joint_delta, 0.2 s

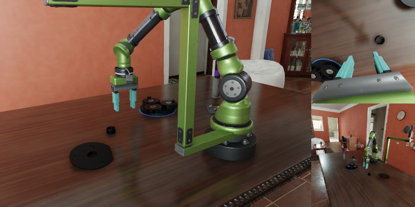R joints -28 23 6 109 -19 54 25, 341 216 848, 5 1 -100, 5 100 1, 58. Camera -494 604 1175, 80 -51 -33, -54 -84 0

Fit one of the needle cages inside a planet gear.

R437515505482497523596500
